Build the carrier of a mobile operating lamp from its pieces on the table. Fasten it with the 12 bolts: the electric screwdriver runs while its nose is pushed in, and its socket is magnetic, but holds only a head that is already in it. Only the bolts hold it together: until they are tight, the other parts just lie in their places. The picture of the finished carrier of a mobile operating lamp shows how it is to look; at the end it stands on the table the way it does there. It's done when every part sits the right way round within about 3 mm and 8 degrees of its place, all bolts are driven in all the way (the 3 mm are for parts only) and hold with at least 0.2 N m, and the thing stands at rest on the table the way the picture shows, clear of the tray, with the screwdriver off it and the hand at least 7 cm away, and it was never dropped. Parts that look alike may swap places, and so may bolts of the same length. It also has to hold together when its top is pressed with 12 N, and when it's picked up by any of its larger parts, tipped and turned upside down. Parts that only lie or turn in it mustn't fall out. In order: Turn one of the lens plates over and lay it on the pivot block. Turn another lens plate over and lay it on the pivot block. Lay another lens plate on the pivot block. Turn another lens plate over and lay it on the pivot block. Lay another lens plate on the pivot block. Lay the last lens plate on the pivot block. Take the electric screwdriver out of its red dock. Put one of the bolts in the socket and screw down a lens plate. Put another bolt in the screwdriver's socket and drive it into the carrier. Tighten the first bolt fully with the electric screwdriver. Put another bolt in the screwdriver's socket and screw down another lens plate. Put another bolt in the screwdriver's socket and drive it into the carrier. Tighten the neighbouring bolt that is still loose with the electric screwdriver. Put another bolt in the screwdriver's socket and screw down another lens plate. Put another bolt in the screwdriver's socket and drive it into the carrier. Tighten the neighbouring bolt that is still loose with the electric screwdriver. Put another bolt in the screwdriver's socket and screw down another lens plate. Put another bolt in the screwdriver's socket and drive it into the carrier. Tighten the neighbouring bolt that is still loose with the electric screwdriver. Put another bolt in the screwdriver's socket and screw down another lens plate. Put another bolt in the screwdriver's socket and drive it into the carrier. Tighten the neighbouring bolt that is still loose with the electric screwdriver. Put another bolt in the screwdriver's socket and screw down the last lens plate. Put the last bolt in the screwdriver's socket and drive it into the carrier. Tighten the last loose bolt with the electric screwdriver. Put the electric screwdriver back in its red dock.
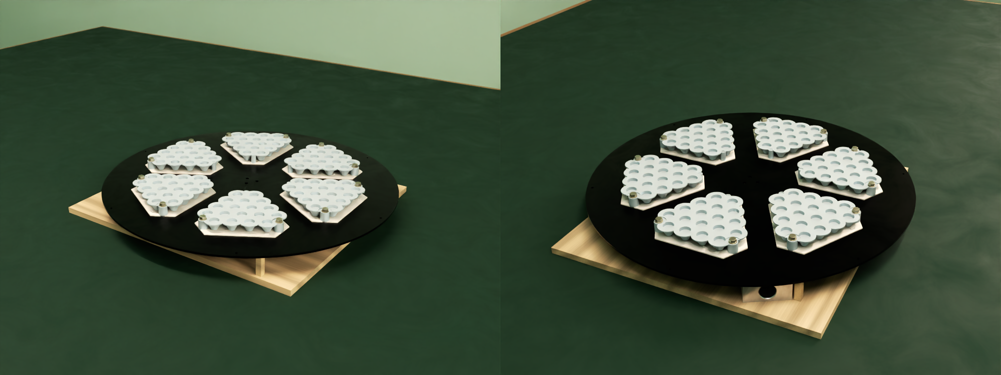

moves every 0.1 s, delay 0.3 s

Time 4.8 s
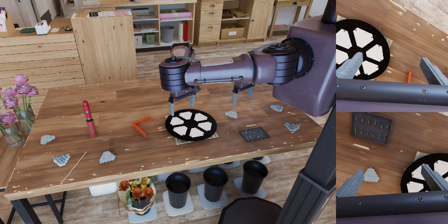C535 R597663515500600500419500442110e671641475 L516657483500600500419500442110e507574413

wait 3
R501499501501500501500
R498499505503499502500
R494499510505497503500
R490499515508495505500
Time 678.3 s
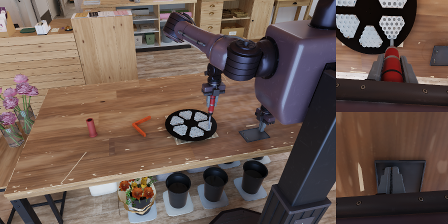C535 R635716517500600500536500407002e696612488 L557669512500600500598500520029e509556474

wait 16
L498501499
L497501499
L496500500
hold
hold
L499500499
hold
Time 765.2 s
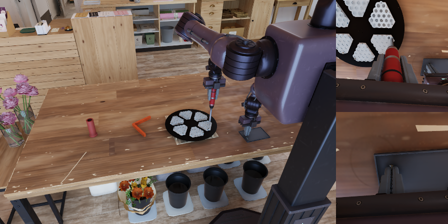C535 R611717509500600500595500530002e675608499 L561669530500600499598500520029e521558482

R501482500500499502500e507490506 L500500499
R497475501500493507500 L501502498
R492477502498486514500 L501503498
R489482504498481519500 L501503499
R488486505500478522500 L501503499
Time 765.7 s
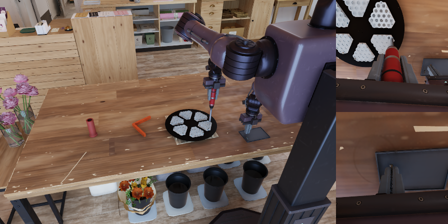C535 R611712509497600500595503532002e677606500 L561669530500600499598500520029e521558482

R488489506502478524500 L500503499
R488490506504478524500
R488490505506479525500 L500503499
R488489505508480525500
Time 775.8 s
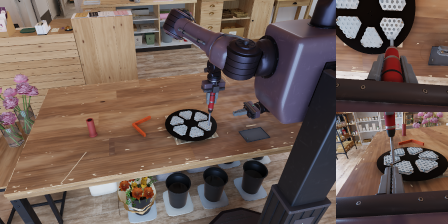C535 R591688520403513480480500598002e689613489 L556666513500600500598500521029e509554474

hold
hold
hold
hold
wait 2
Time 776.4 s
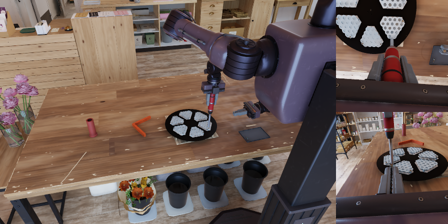C535 R591688520403513480480500598002e689613489 L556667513500600500598500520029e509554474

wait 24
L500501498
L500504498
L500504499
L500502499
L500502499
L500501498
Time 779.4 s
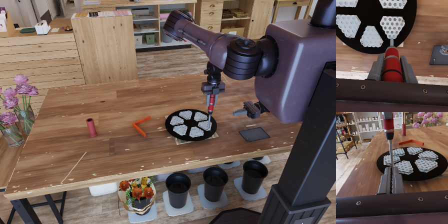C535 R591688520403513480480500598002e689613489 L556668513500600499598500520029e510555475

L501500498
L501500498501500500500
L501501498
L501502499
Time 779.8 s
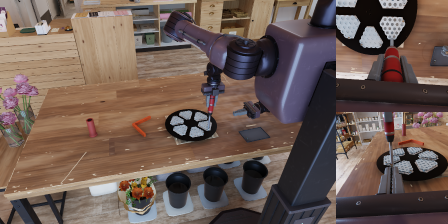C535 R591688520403513480480500598002e689613489 L556669513500600499598500520029e510556475

L500503499
L500504499
hold
L499503499
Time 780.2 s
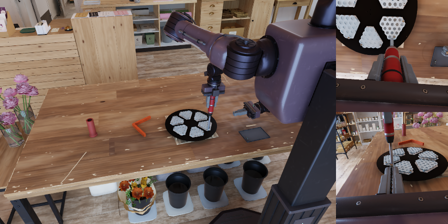C535 R591688520403513480480500598002e689613489 L557670513500600500598500520029e510556475

hold
hold
L500503498
hold
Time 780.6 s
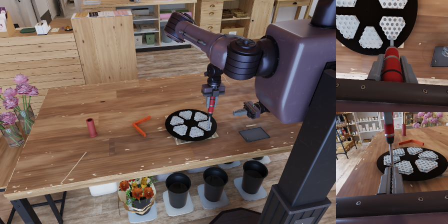C535 R591688520403513480480500598002e689613489 L556670513500600500598500520029e510556475

hold
hold
hold
hold
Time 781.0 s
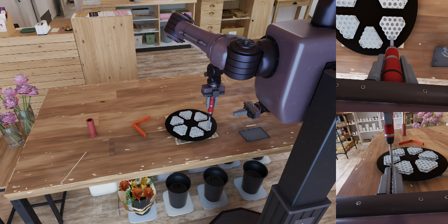C535 R591688520403513480480500598002e689613489 L556671513500600500598500520029e510557475

hold
hold
hold
hold
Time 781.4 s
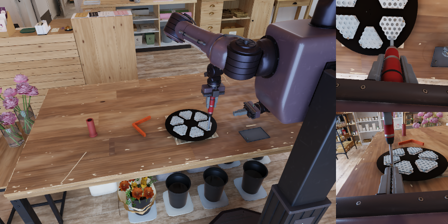C535 R591688520403513480480500598002e689613489 L556671513500600500598500520029e510557475

L500503499
hold
hold
hold
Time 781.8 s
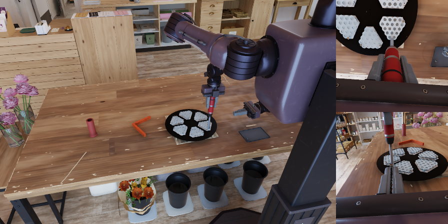C535 R591688520403513480480500598002e689613489 L556671513500600500598500520029e510557475

R500499499
L499502498
hold
L499503498500500500500
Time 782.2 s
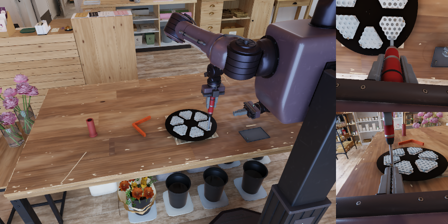C535 R591688520403513480480500598002e689613489 L557671513500600500598500520029e510557475

hold
hold
hold
hold
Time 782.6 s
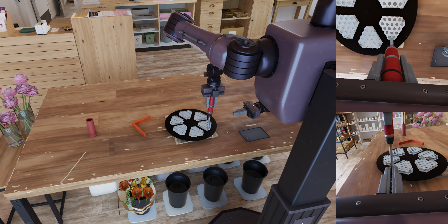C535 R591688520403513480480500598002e689613489 L556671513500600500598500520029e510557475

L499503499
hold
hold
hold
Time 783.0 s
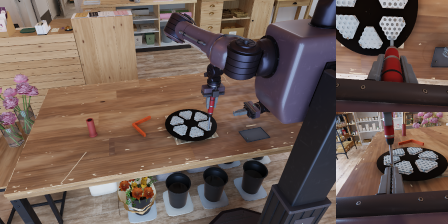C535 R591688520403513480480500598002e689613489 L556671513500600500598500520029e510557475

hold
hold
hold
hold
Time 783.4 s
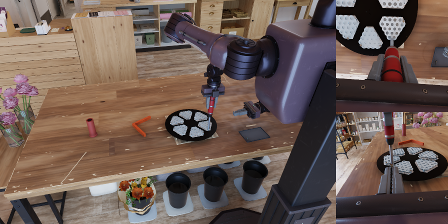C535 R591688520403513480480500598002e689613489 L556671513500600500598500520029e510557475

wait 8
L499500499500498500500
L499497499500495500500
L499496499
L500497499501498500500
L500496499
L501494499
L501493499
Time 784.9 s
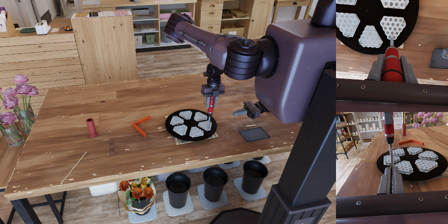C535 R591688520403513480480500598002e689613489 L556671513500600500597500524029e510557475

L500494498e503495502
Re499502501 L500496498
L500498499
hold
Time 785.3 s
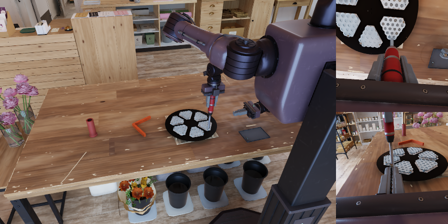C535 R591687520403513480480500598002e690613489 L557669513500600501597500525029e509556474

hold
hold
hold
hold
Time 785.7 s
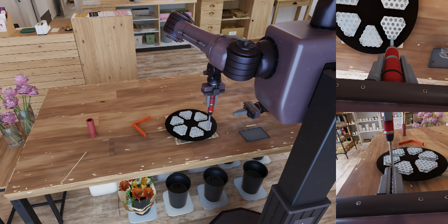C535 R591687520403513480480500598002e690614490 L556668513500600500597500525029e509556474

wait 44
L501495499
L503486499e503491501
L508477500
L519473503500501500500
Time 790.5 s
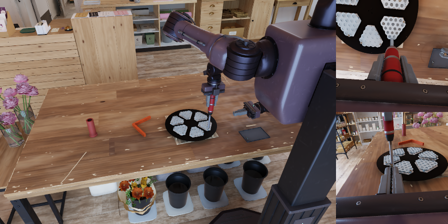C535 R591688520403513480480500598002e690614490 L556668513500600500597500525029e509556474

L530472505
L538472507500502500500
L541473507
L539473507500502500500
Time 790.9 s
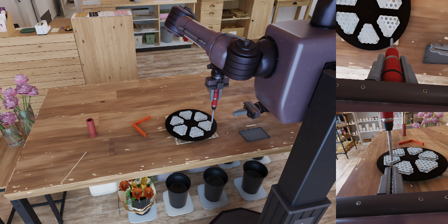C535 R591688520403513480480500598002e690613489 L561660513500600500597500525029e511551475

L537472508e531487511
L534473508500501500500
L529479506500501500500
L521490504
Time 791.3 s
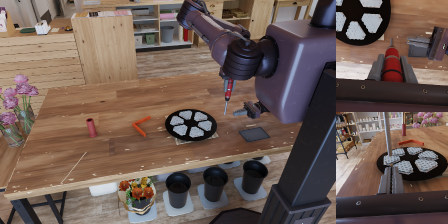C535 R591688520403513480480500598002e690613489 L580647518500600500598500522029e522546480

L511498502500501500500
L503500500
hold
L499499498
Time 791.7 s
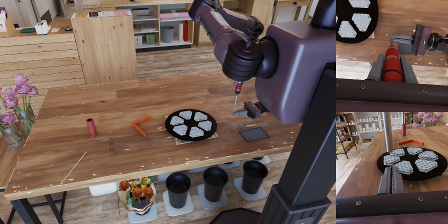C535 R592688520403513480480500598002e690614490 L591640521500600500598500521029e533542484

hold
hold
hold
hold
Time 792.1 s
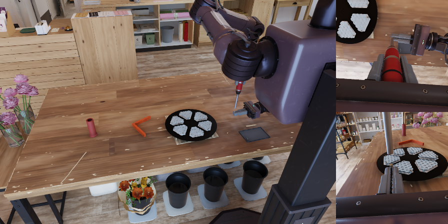C535 R591688520403513480480500598002e690614490 L592641521500600500598500520029e534543484

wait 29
L499500498
L499505498
L498509498
L498509499
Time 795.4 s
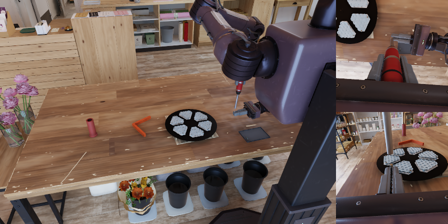C535 R591688520403513480480500598002e690614490 L592641521500600500598500520029e534543484

L499507499
L500505498
L499503498
L499501498
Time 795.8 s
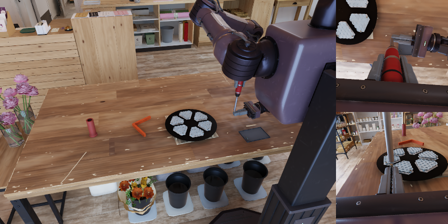C535 R591688520403513480480500598002e690614490 L592645521500600500598501520029e534545485

L499501498
L499501498
L499502498
R499497499 L499506498
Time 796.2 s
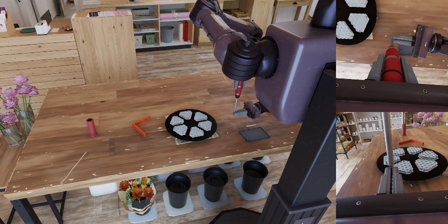C535 R591688520403513480480500598002e690614490 L592646521500600500598500520029e534546485

L500509498
L499507499
L499503499
L499500498
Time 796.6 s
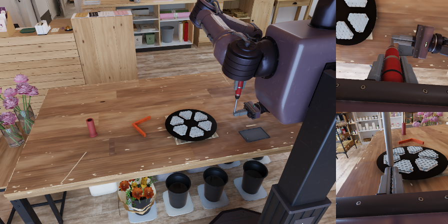C535 R592688520403514480480500598002e690613490 L592648521500600500598500520029e534547485

L499498498
L499498498
hold
hold
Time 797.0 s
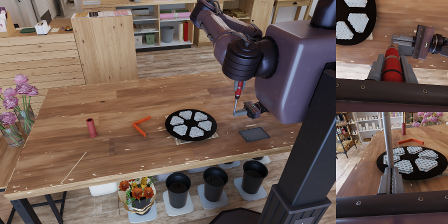C535 R591688520403513480480500598002e690613490 L592648521499600500598501520029e535547486

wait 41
R500498499500500500514
R500498499500500500508
hold
R499498498
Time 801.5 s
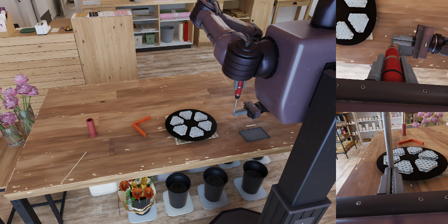C535 R591688520403513480480500598002e690613490 L592647521500600500598500520029e535547485

hold
hold
hold
R500500499500500500497 L499499498
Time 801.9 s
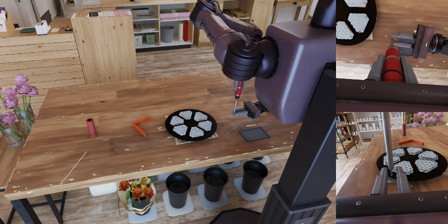C535 R591687520403513480480500598014e690613490 L592648521500600500598501520029e535547486

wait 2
R502500499 L497498498
R512502501498501499500 L489495497
R520505501494501496495 L478494498
R518506498486503489503 L468499506
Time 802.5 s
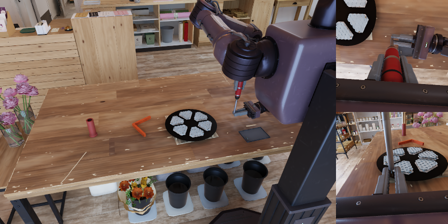C535 R591687520403513480480500598010e690613490 L592648521500600500598500520029e534547486

R509505494479505483500 L466506516
R504507492475508480500 L465511522e491504498
R502507492474510479500 L465514525
R503506492474511479500 L465513526
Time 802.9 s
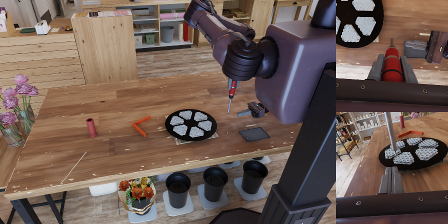C535 R598690520404521481484517597000e694611490 L582648523500600500598500520029e529546483

R503506491475512479500 L467513525
R503506491477514480500 L470514522
R503506492478516480500 L476517516
R503506492478518480500 L485517509
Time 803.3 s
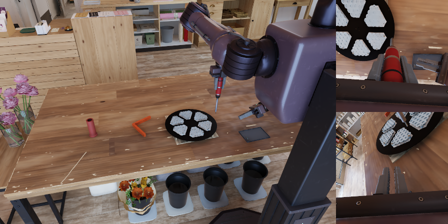C535 R600693517412544482511556582009e700605490 L567655535500600499598500520029e525549483

R504506492479519480500 L494515502
R505505491480520481500 L499507498
R505505491481522481500 L500500498
R505505490483523481500
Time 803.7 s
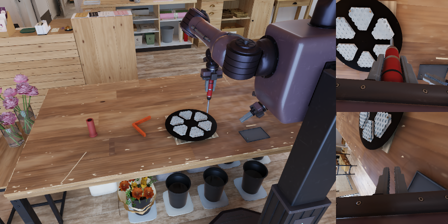C535 R601696514424564485549570552009e703603490 L558663541500600500598500520029e526555484

R504504490484524481500
R505505491486526482500
R506506492487527482500
R505505492489527482500
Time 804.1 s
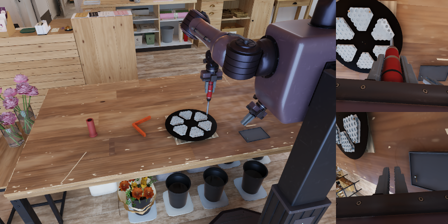C535 R603699511439578488576563516009e703604490 L558664541500600500598500520029e526556484

R505505492490528482500
R505505492492529483500
R506504491494530483500
R505504491495530484500e478509505
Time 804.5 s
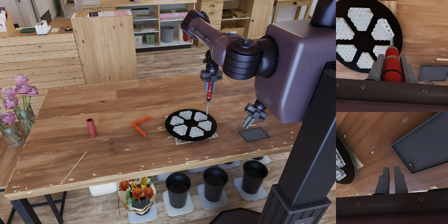C535 R606702507461592492587534465009e699607490 L558664541500600500598500520029e526556484

R505504491497530484500
R505503493499529485500
R505503493500525487500
R504506494500518491500
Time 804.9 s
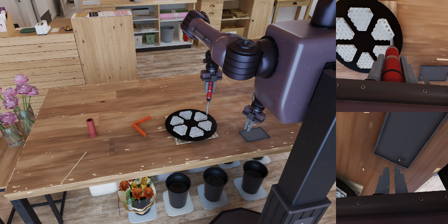C535 R608704504480598496571512430009e692611491 L558664541500600500598500520029e526556484

R503508496501511495500
R502505498
R501501499500501499500
hold
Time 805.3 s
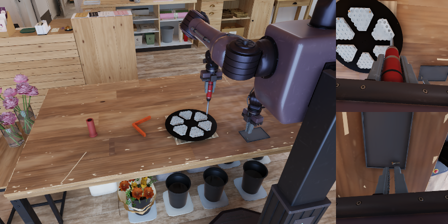C535 R611706502498600500540500408009e683615491 L558664541500600500598500520029e526556484

hold
hold
hold
hold
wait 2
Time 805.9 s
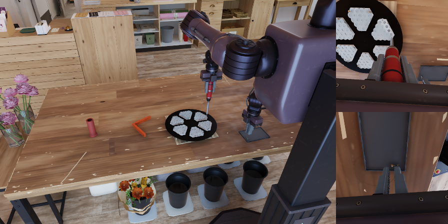C535 R611707502500600500538500407009e681616490 L558664541500600500598500520029e526556484

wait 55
R500504499500497500500 L500500499
R501511499500492500500 L500502499
R501514499500492500500 L500503499
R500512500500495500500 L500503500
R500508499 L500502499
R500505499
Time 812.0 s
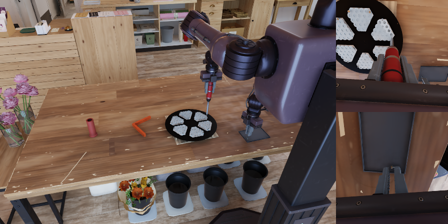C535 R611710502500600500543500410009e681616490 L558665541500600500598500520029e526557484

R500503499 L499499499
R500502499 L499500499
R500502499 L499501499
R500502498
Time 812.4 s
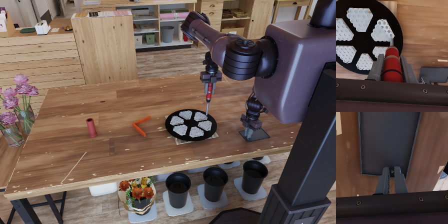C535 R611714502500600500547500412009e680617490 L558666542500600500598500520029e527558485

L500500498
hold
hold
hold
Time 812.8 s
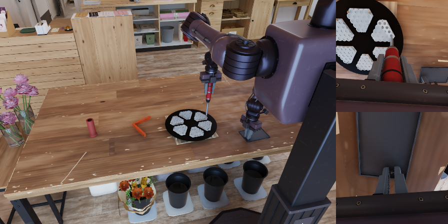C535 R611716502500600500547500412009e679617490 L557667542500600500598500520029e527558485

R500499500501500500491
hold
R501500499
hold
L500500499
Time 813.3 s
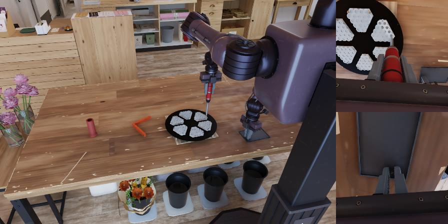C535 R611716502500600500547500412009e679617490 L557667542500600500598500520029e527558485

hold
hold
hold
hold
hold
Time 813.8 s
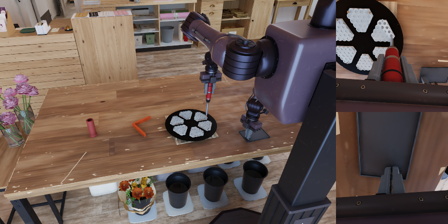C535 R611716502500600501547500412002e680617490 L557667542500600500598500520029e527558485

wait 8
L500498499
L500496499
L501496499
hold
L501498498
L501499498
